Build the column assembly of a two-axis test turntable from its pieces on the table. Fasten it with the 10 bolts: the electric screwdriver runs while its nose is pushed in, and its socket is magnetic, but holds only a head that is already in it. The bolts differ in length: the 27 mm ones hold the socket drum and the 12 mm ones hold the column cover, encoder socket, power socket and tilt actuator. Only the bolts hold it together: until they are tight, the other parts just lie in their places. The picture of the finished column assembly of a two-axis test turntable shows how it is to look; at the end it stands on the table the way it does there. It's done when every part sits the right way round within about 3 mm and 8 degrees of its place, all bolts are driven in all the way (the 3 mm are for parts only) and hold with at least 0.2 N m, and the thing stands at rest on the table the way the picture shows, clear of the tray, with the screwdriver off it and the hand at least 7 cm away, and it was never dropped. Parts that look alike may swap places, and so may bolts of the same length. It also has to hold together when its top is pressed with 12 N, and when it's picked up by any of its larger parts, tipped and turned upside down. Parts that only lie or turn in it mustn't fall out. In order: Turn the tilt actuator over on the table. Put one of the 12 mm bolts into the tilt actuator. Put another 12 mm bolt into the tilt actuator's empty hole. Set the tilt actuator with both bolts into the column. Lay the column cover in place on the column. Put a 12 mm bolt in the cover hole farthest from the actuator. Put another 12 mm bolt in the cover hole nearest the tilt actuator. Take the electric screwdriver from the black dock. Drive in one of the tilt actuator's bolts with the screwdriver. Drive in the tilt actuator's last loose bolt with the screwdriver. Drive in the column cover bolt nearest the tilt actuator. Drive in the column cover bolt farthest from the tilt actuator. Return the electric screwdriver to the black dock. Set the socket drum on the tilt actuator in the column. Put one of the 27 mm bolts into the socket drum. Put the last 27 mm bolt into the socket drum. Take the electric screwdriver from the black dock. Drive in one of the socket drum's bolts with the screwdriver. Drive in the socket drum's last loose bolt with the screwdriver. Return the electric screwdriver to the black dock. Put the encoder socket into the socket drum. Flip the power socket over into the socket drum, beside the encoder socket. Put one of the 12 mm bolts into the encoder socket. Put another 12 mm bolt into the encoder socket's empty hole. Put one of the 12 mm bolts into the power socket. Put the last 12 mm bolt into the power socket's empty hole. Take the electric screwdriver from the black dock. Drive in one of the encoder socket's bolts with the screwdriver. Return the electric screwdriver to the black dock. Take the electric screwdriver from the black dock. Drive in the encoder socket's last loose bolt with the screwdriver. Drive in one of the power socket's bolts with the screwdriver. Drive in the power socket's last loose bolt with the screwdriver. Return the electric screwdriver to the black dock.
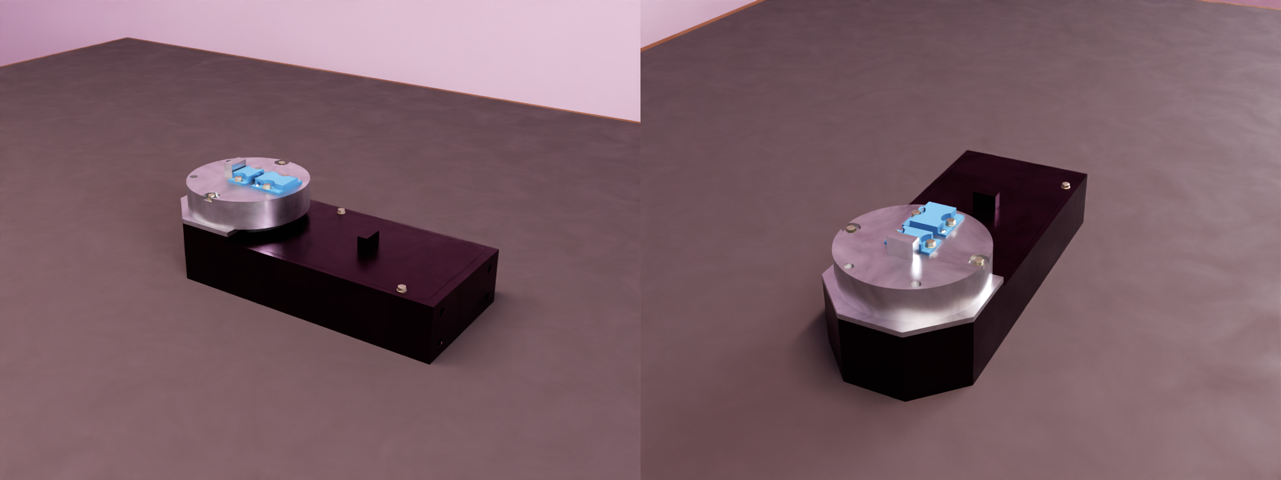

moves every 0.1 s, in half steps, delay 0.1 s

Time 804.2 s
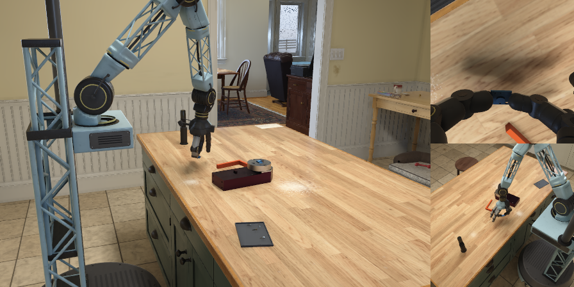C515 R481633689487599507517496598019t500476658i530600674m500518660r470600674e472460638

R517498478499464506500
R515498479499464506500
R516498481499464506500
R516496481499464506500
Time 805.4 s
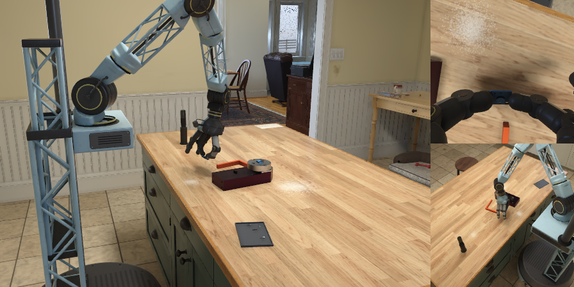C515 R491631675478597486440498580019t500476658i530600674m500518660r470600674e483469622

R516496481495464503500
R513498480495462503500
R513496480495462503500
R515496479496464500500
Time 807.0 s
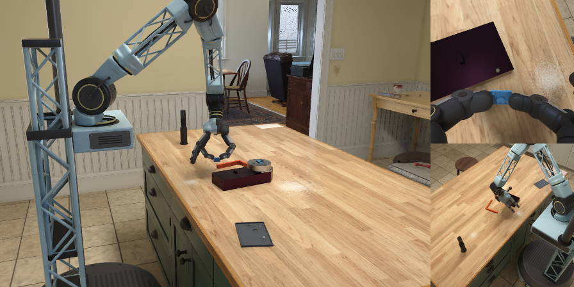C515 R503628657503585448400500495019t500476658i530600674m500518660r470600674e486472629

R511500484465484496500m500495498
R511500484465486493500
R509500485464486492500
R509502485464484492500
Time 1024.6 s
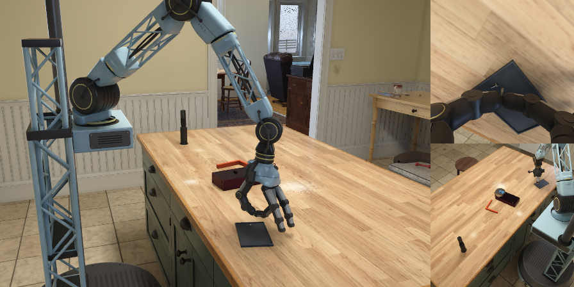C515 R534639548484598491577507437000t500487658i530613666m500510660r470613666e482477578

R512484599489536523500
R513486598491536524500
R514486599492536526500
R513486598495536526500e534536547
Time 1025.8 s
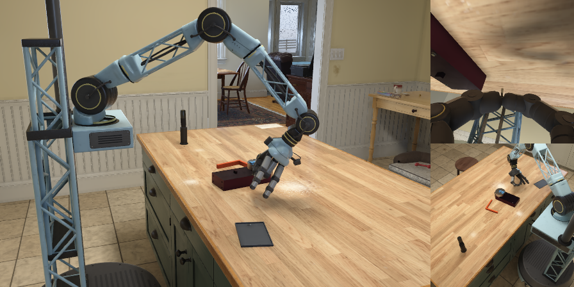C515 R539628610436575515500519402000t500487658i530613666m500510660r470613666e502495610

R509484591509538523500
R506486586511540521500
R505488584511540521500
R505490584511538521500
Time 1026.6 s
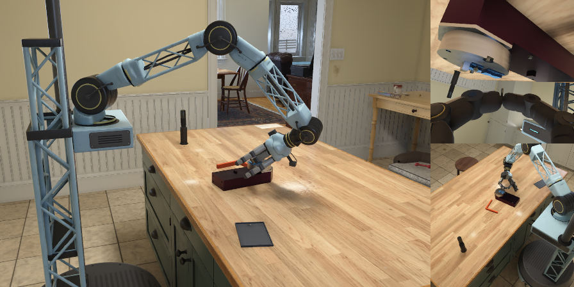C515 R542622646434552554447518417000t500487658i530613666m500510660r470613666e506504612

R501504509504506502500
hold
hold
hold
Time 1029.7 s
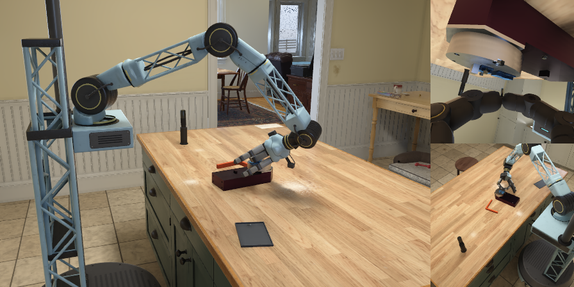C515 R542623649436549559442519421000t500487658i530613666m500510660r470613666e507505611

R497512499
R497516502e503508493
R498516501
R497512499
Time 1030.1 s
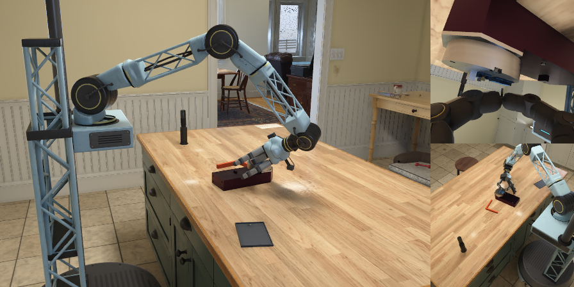C515 R542625649436549559442519421000t500487658i530613666m500510660r470613666e507507610

R498508501499500498500
R500506500
R500504500
R500504500
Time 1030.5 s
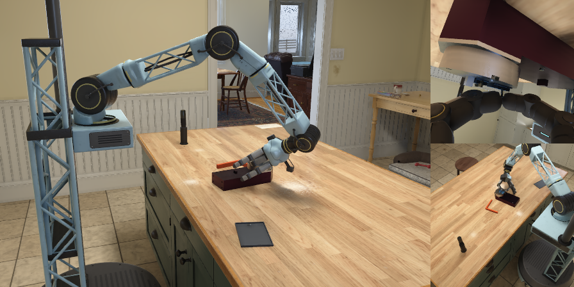C515 R542627649436549559442519421000t500487658i530613666m500510660r470613666e508507610

hold
R500502500
hold
hold
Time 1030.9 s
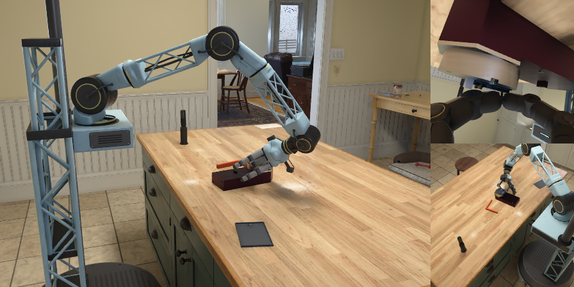C515 R542628649436549559442519421000t500487658i530613666m500510660r470613666e508508610

R500500500
hold
hold
Rm500498499
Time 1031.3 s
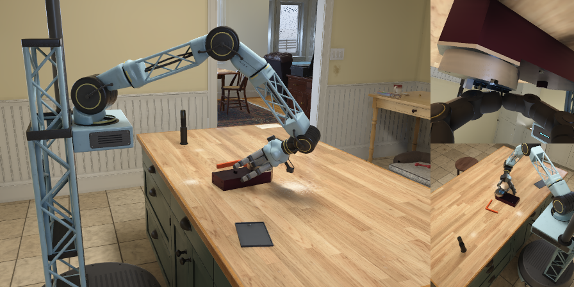C515 R542628649436549559442519421000t500488658i530613666m500509660r470613666e508508610

hold
hold
hold
hold
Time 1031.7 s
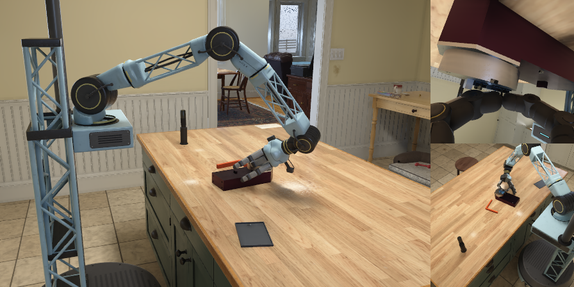C515 R542628649436549559442519421000t500488658i530613666m500509660r470613666e508508610

R498502501
hold
hold
R501500502
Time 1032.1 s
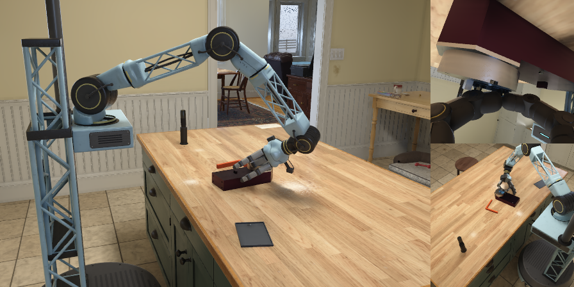C515 R542628649436549559442519421000t500488658i530613666m500509659r470613666e508508610

hold
hold
hold
hold
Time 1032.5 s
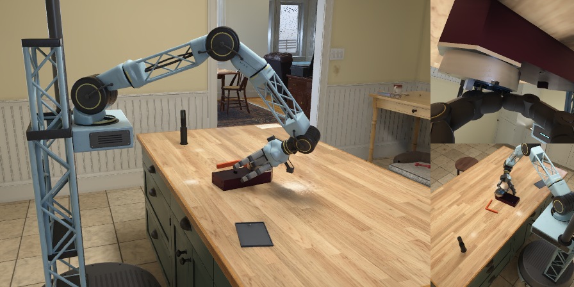C515 R542628650436549559442519421000t500489658i530613666m500509659r470613666e508508610

hold
hold
Ri500501500
Rt500499500i500505497m500501500r500504497
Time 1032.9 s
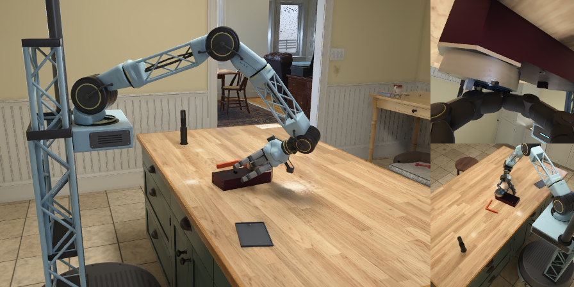C515 R542628649436549559442519421000t500489658i530613666m500508659r470613666e508508610

Rt500497500i500508494m500504501r500509493
Rt500496500i500510492m500505501r500511491
hold
Rm500502500
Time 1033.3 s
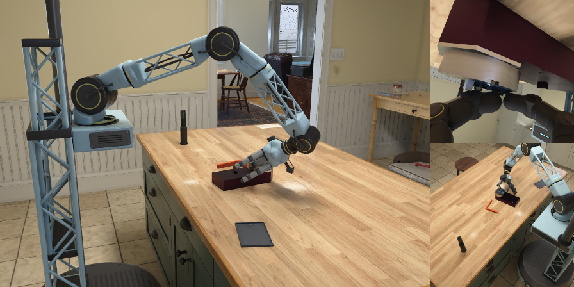C515 R542628649436549559442519421002t500486657i530622659m500512660r470621660e508508610

R500498500t500498501
R500494500
R500486500
R501480502
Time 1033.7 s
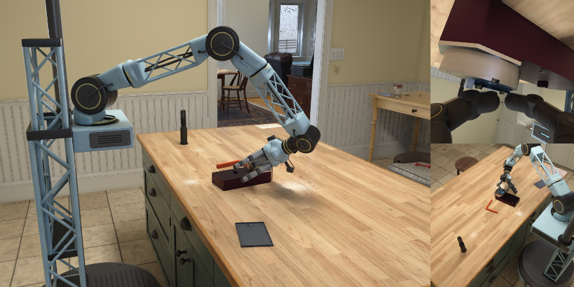C515 R542627649436549559442519421005t500484658i530624657m500513660r470624657e508508610

R499478503
R498480501
R500486500
hold
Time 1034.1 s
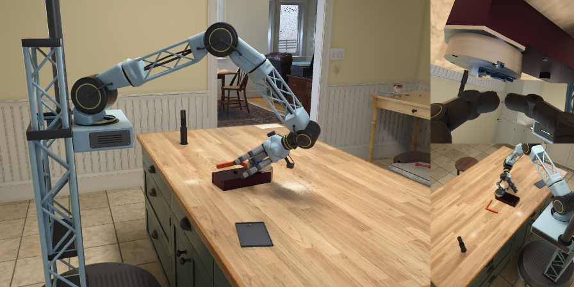C515 R542623650436550559442519421006t500484658i530624657m500513660r470624657e507505610

hold
R500500500
hold
hold
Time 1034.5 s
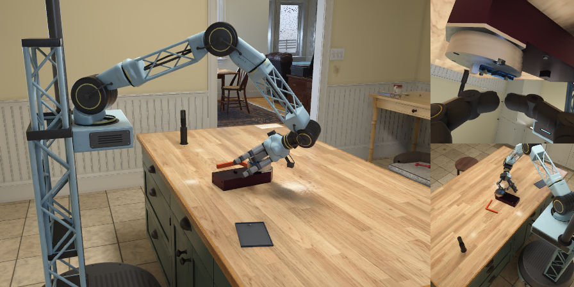C515 R542623650436550559442519421006t500484658i530624657m500513660r470624657e507504610

hold
hold
hold
hold
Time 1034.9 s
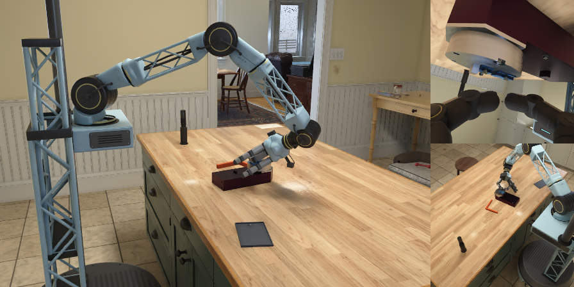C515 R542623650436549559442519421006t500484658i530624657m500513660r470624657e507504610

hold
hold
hold
hold
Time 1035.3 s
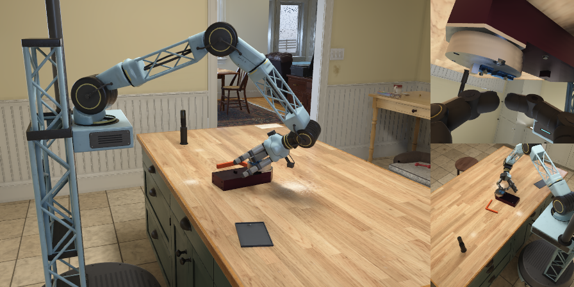C515 R542623650436549559442519421006t500484658i530624657m500513660r470624657e507504610

hold
hold
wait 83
R499494498
R499488494500498496500
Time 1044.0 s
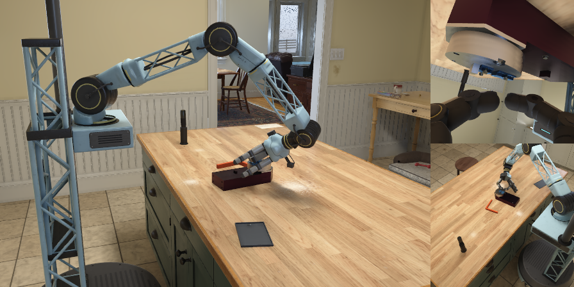C515 R542623650436549559442519421006t500484658i530624657m500513660r470624657e507504610

R498486489498494489500
R498486485495490484500t500501500
R496490479492484476500
R495496473491480470500
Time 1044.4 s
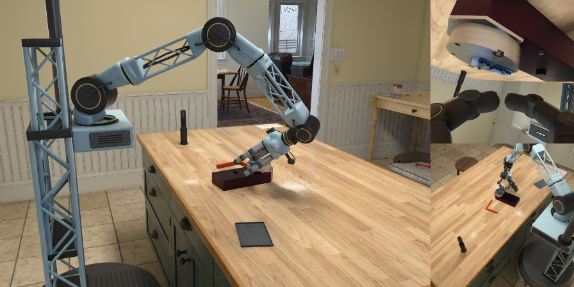C515 R542620648437554556446521418006t500484658i530624657m500513660r470624657e504500611

R494498468491478466500
R494502468491478463500
R494504468493478462500
R493506466493478462500
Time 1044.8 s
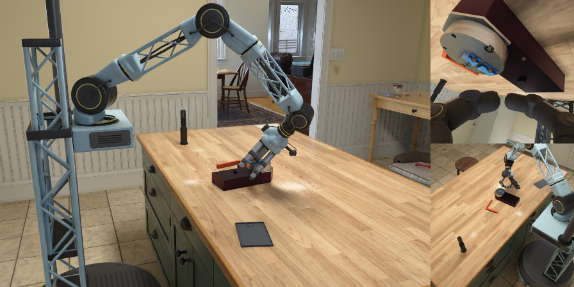C515 R541621641445571543465527410005t500485658i530624657m500513660r470624657e498488613

R494504464493476462500
R493502462495476461500
R493504462497472464500
R492506460497466472500
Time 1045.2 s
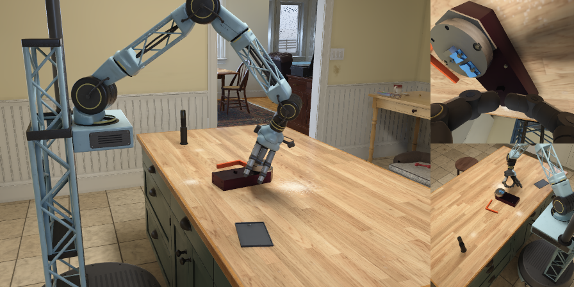C515 R540622633460586533489531406005t500485658i530624657m500513660r470624657e490477613

R495506461496460479500
R495508461497454483500
R495510458495448489500
R495512458496444493500
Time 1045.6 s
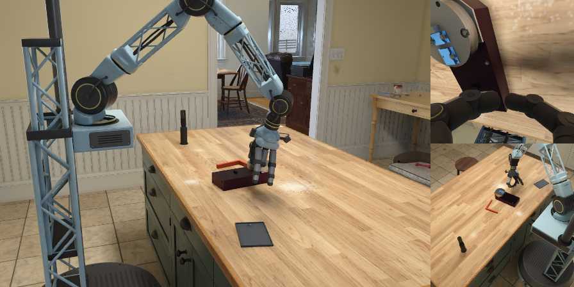C515 R539624625468592522522529407005t500485658i530624657m500513660r470624657e486472612

R497512457496442493500e500504496
R496510455497442492500
R493508455497442492500
R494510457497442492500
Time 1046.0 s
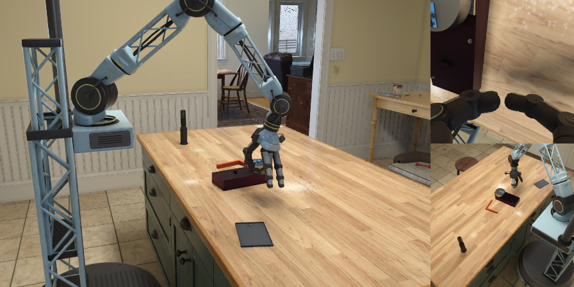C515 R538626615468594506560526424005t500485658i530624657m500513660r470624657e486472610

R493510455499440491500
R494510452500440493500
R494510452500440493500
R493512455502440492500
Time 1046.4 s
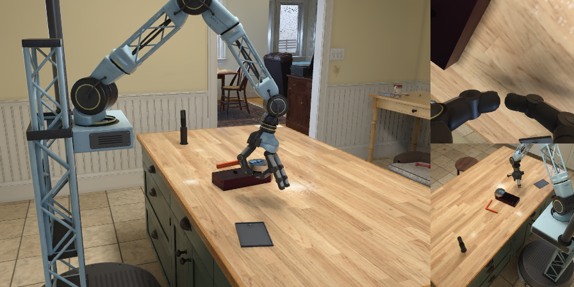C515 R537629605473596493588521457005t500485658i530624657m500513660r470624657e485470608

R492510453503440493500
R491508451503440493500
R491510451505438492500
R491512451506438494500e483490449
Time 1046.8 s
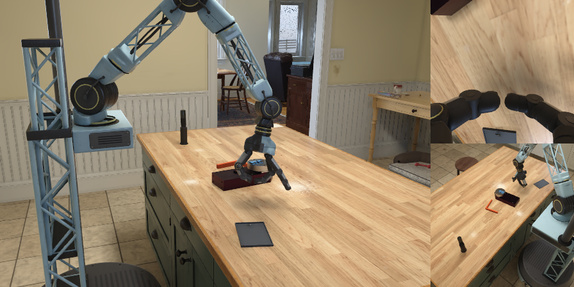C515 R536631595483598486599517500005t500485658i530624657m500513660r470624657e482468603

R491512447507438496500
R494512448507438496500
R495510449509438495500
R496508448510438496500
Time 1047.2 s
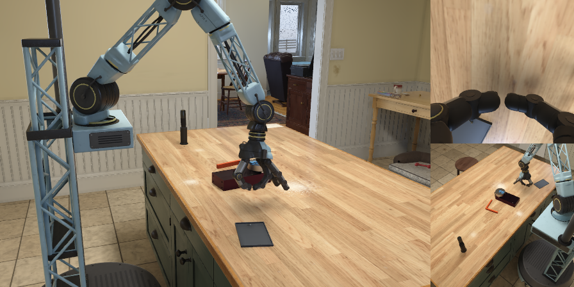C515 R534634584493599485588513545005t500485658i530624657m500513660r470624657e478467592

R494508445509438499500
R494510445509438499500
R492512441509438499500
R491516433510438501500
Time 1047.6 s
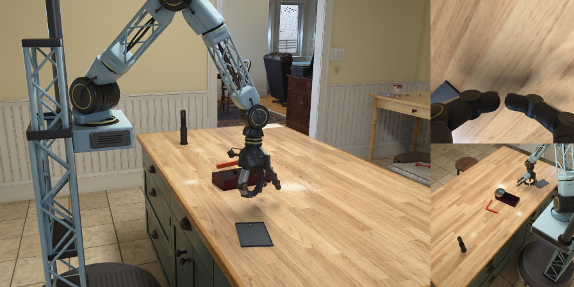C515 R533636573500600490558508581005t500485658i530624657m500513660r470624657e473468575

R490518424508442502500
R490522419507444503500
R492526425506452501500
R492528434506462501500e468546418
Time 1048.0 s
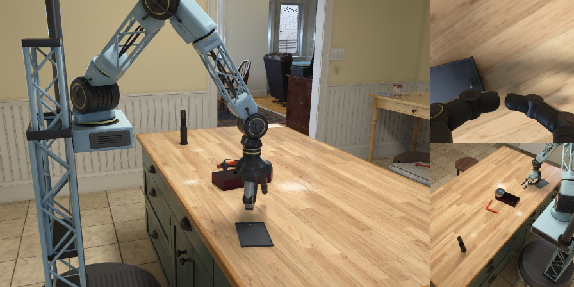C515 R531639558501600496518503598005t500485658i530624657m500513660r470624657e466475554

R495524454504474502500
R497518472503486501500
R500510488500494500500
hold
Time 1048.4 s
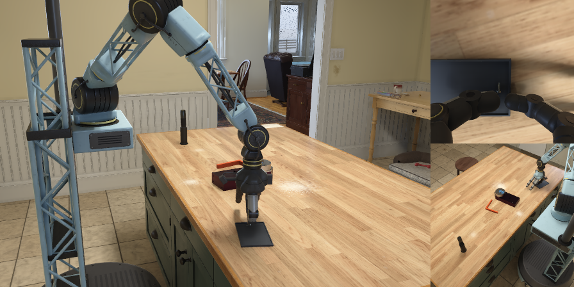C515 R530644547500600500497500600005t500485658i530624657m500513660r470624657e461483541

hold
hold
hold
hold
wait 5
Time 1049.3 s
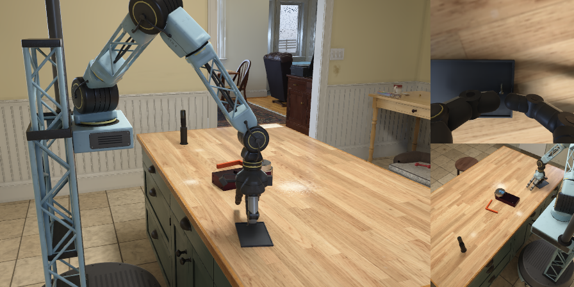C515 R530645547500600500496500600005t500485658i530624657m500513660r470624657e461483541

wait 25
R500502500500498500500
R500504500500496500500
R498508501500496500500
R498510501500494500500
R497510499
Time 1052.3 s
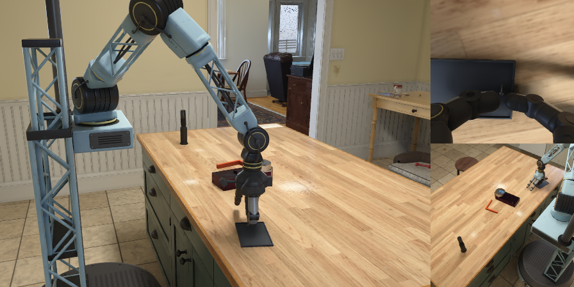C515 R530646547500600500494500600005t500485658i530624657m500513660r470624657e462484541

R499506498
R499502498500504500500
R499500498500510500500
R500500496500520500500
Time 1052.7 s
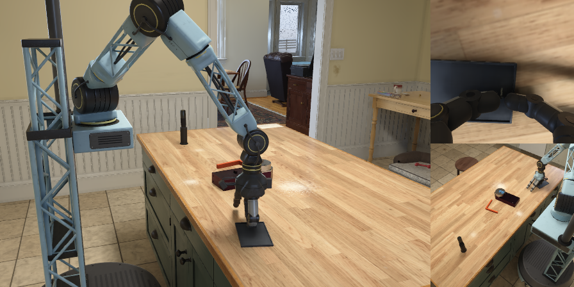C515 R530647546500600500493500600005t500485658i530624657m500513660r470624657e462485540

R500500493500532500500
R499498491500544500500
R496498490499552498500
R497498492499552498500
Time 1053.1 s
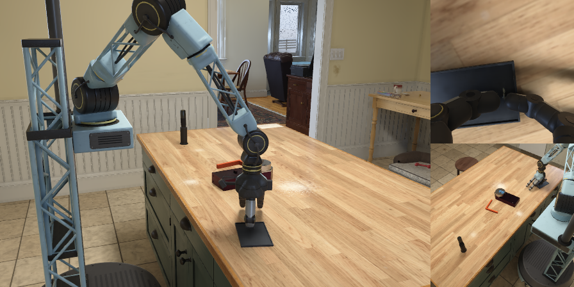C515 R530647545500600500516500599005t500485658i530624657m500513660r470624657e463484542

R497500495500546500500
R500500496500534500500
R498500497500524500500
R499498498
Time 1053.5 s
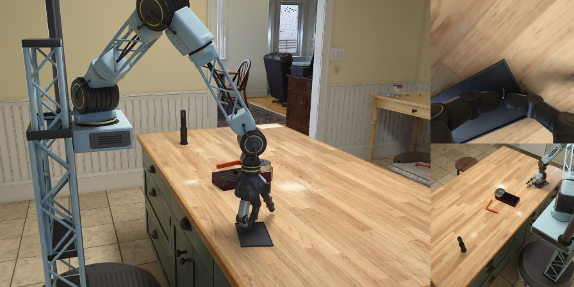C515 R529647544500600500547500588005t500485658i530624657m500513660r470624657e466481547

R500496500
R500492500
R500490500500496500500
R500490500
